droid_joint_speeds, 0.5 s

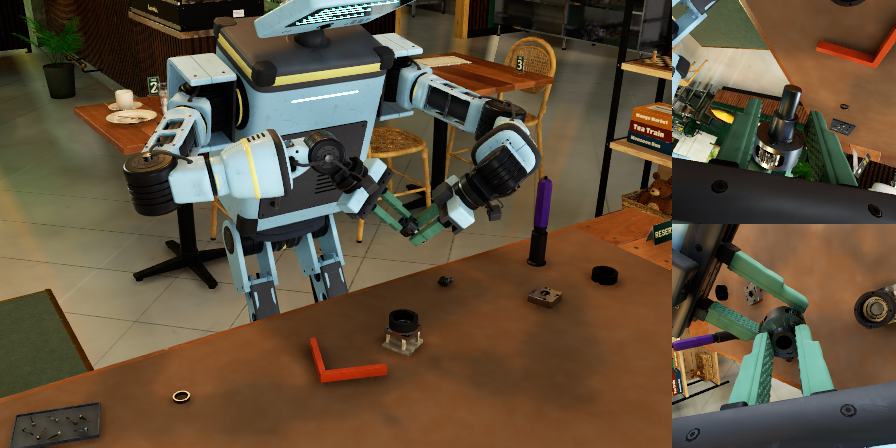R joints 96 42 -77 117 80 -53 67, 472 -30 287, 24 67 -70, 21 -75 -63, 20. L joints 99 16 -80 65 126 -90 111, 485 3 256, -52 -52 -68, 82 -53 -22, 38. Torso joints 466. Camera 1559 -826 870, -78 47 -40, 52 86 -1

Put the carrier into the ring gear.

[0.10, -0.01, -0.01, -0.01, 0.09, -0.20, 0.03, 1.00, 0.13, 0.08, -0.02, -0.01, 0.03, -0.10, -0.08, 0.66, -0.002]
